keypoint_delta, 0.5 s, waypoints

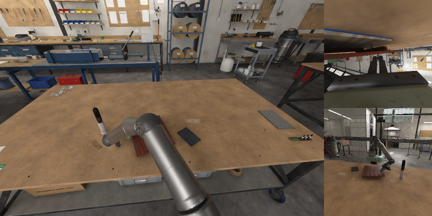R -201 639 635, 45 35 82, -88 0 48, 6. Base. Camera 1456, 0 60 80, 100 0 0

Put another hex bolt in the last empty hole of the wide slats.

R501497501496502502506502496
